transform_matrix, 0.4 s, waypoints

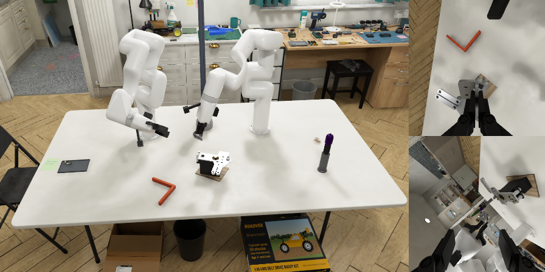R 434 -208 1031, 31 91 -26, -67 1 -74, 72. L 416 -42 1025, 15 -31 -94, -98 -15 -11, 4. Camera 1769 -90 1938, -82 4 -58, 6 100 -2
right matrix: 0.675 -0.672 0.305 0.434 -0.403 0.011 0.915 -0.208 -0.618 -0.741 -0.264 1.031; gripper: 0.072
left matrix: 0.109 -0.983 0.148 0.416 -0.940 -0.151 -0.307 -0.042 0.324 -0.105 -0.940 1.025; gripper: 0.004

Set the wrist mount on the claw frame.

right matrix: 0.526 -0.834 0.167 0.464 -0.603 -0.227 0.765 -0.185 -0.600 -0.503 -0.622 1.007; gripper: 0.078
left matrix: -0.138 -0.984 0.111 0.393 -0.990 0.141 0.026 0.044 -0.041 -0.106 -0.994 0.962; gripper: 0.000
